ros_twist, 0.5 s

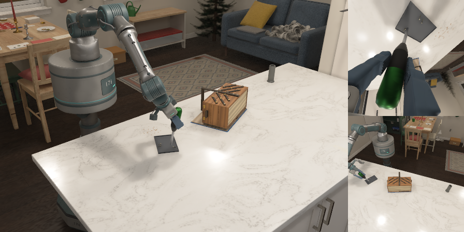R 635 -268 929, 11 59 -80, -76 57 31, 36. Base. Camera 1124 -1556 1674, -31 83 -47, 94 35 -1

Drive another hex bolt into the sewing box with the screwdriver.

twist: {linear: {x: 0.007, y: -0.070, z: -0.016}, angular: {x: 0.22, y: 0.37, z: -1.03}}
gripper: {position: 0.000}
cmd_vel: {linear: {x: 0.000, y: 0.000}, angular: {z: 0.000}}
